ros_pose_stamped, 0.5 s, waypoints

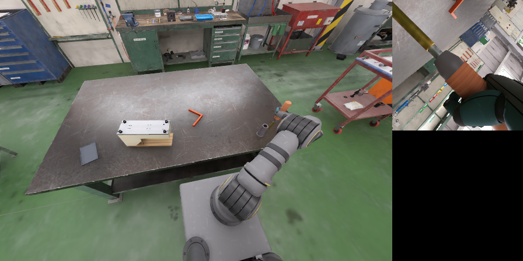R 461 -439 1021, 89 -45 -5, 45 89 -2, 0, tips 30 53 87, 17 30 59, 4 30 58. Base. Camera 12 143 1543, 58 -12 -81, -20 -98 0
pose: {position: {x: 0.4606, y: -0.4387, z: 1.0214}, orientation: {x: 0.160, y: 0.708, z: -0.168, w: 0.667}}
gripper: {position: 0.0000}
thumb: {thumb_x: 0.0301, thumb_y: 0.0534, thumb_z: 0.0865}
index: {index_x: 0.0168, index_y: 0.0300, index_z: 0.0591}
middle: {middle_x: 0.0040, middle_y: 0.0295, middle_z: 0.0583}
base: {forward: 0.0000, left: 0.0000, turn_left: 0.000}

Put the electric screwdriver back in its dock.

pose: {position: {x: 0.4972, y: -0.4416, z: 1.0138}, orientation: {x: 0.163, y: 0.709, z: -0.169, w: 0.665}}
thumb: {thumb_x: 0.0280, thumb_y: 0.0554, thumb_z: 0.0846}
index: {index_x: 0.0188, index_y: 0.0380, index_z: 0.0470}
middle: {middle_x: 0.0051, middle_y: 0.0395, middle_z: 0.0473}
